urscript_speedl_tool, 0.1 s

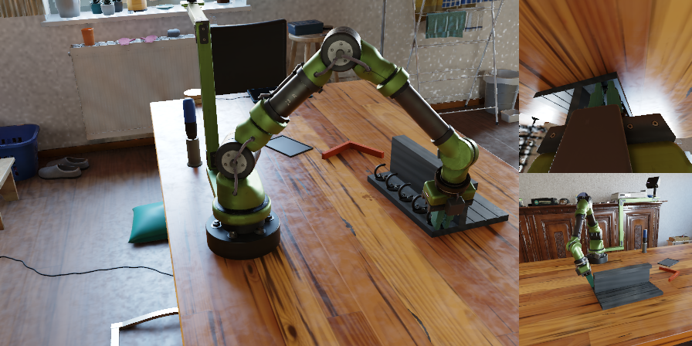R 382 652 1060, 3 93 36, -99 8 -12, 10. Camera 1447, -2 44 90, 100 4 0

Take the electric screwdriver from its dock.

speedl(in_tool([-0.007, -0.001, -0.018, 0.00, 0.00, 0.00]), a=5)
rq_move(228)
